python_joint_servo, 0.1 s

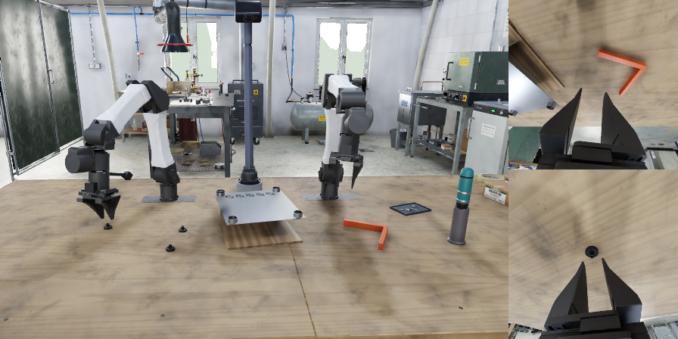R joints -28 7 114 49 88 -14, 315 -443 41, 16 -5 -99, 25 97 -1, 30. L joints 4 -2 102 66 84 -18, 339 278 141, 24 -12 -96, 38 92 -2, 38. Camera 1451 -45 502, -96 4 -27, 4 100 0
right.servo_j([-0.495, 0.129, 1.993, 0.853, 1.537, -0.245])
right.gripper.move(0.030)
left.servo_j([0.063, -0.043, 1.777, 1.159, 1.467, -0.314])
left.gripper.move(0.038)

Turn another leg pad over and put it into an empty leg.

right.servo_j([-0.495, 0.130, 1.999, 0.847, 1.537, -0.246])
